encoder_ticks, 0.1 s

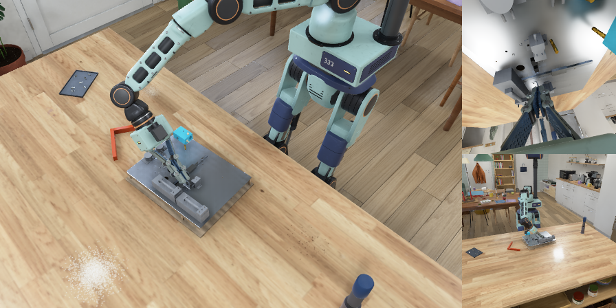R joints 22 79 6 50 32 75 -132, 626 -31 839, -7 67 -74, -99 -11 0, 0. Torso joints 430. Base. Camera 1017 589 1765, -45 -48 -75, -72 69 0
2295,2948,2112,2616,2417,2897,551,0,430,0,0,2048

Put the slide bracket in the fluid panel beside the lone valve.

2295,2948,2112,2616,2417,2897,551,14,430,0,0,2048
